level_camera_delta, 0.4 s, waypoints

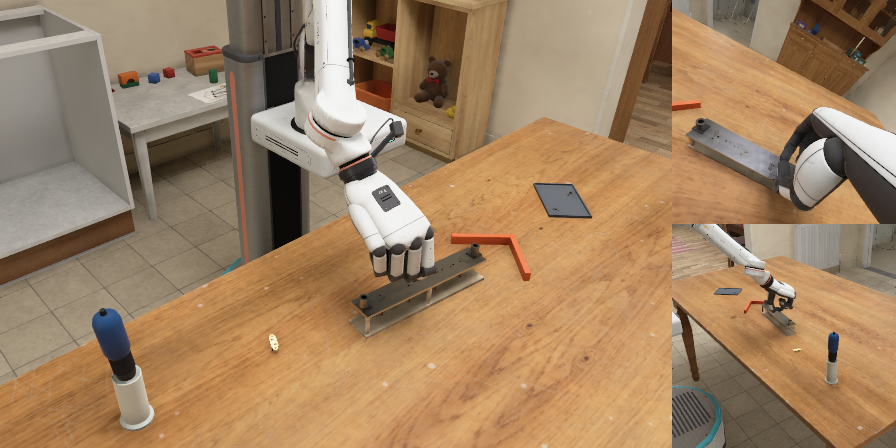R 129 641 823, 12 99 8, 57 0 -82, 0, tips 24 56 154, 26 75 157, 9 62 97, -15 59 86, -30 57 78. Base. Camera 717, 1 55 84, 100 -1 0

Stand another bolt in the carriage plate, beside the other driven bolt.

R498509498499499501501t501503499i500499500m500500501r500500500l500500500 B500500500
